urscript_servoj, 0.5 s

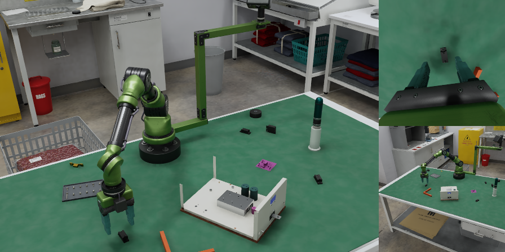R joints 34 45 -6 78 -14 68 -63, 407 -315 58, 0 0 -100, -7 100 0, 64. Camera 1417 -569 905, -79 40 -46, 47 88 -4
servoj([0.5882, 0.7802, -0.1086, 1.3532, -0.2404, 1.1888, -1.1029])
rq_move(81)

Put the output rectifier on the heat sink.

servoj([0.5866, 0.7916, -0.1042, 1.3899, -0.2213, 1.1302, -1.0820])
rq_move(98)
